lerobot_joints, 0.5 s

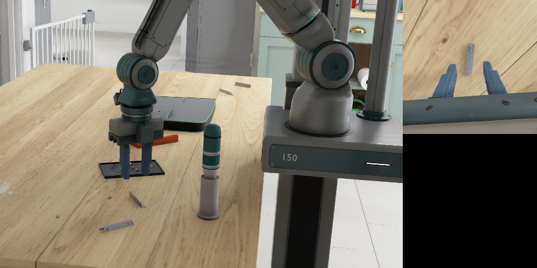R joints 71 37 12 114 -15 30 -90, 280 -403 67, 0 0 -100, -67 74 0, 40. Torso joints 505. Base. Camera 1640 -133 581, -95 -9 -29, -11 99 4
{"j1.pos": 71.0, "j2.pos": 37.1, "j3.pos": 12.1, "j4.pos": 114.4, "j5.pos": -15.0, "j6.pos": 29.6, "j7.pos": -90.3, "grip.pos": 36, "t1.pos": 505.3, "forward.pos": 0.0, "left.pos": 0.0, "turn_left.pos": 0.0}

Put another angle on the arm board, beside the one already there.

{"j1.pos": 67.7, "j2.pos": 39.3, "j3.pos": 8.2, "j4.pos": 114.9, "j5.pos": -12.0, "j6.pos": 26.4, "j7.pos": -80.6, "grip.pos": 36, "t1.pos": 505.3, "forward.pos": 0.0, "left.pos": 0.0, "turn_left.pos": 0.0}
